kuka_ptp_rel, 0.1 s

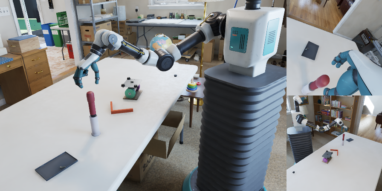R joints 58 16 67 17 -84 -5, 678 -359 282, 6 4 -100, 100 0 6, 63, tips 15 8 124, 24 86 126, 6 86 126, -10 40 66, -22 39 59. Torso joints 357. Base. Camera 1049 607 682, -52 -74 -43, -81 59 -4

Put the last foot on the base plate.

GRIP(65.2)
SET_thumb({thumb_x 0.5, thumb_y -4.2, thumb_z 0.3})
SET_index({index_x -1.0, index_y 5.0, index_z 1.0})
SET_middle({middle_x -1.0, middle_y -9.2, middle_z -2.0})
